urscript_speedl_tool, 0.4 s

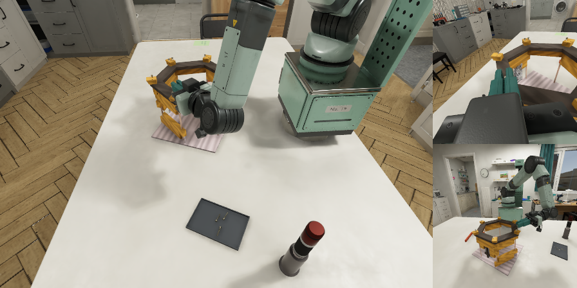R -113 342 562, -55 16 82, 83 -5 56, 6. Camera 584, -1 72 70, 100 1 0

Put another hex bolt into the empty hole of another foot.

speedl(in_tool([-0.005, -0.002, 0.002, 0.00, 0.00, 0.00]), a=5)
rq_move(255)
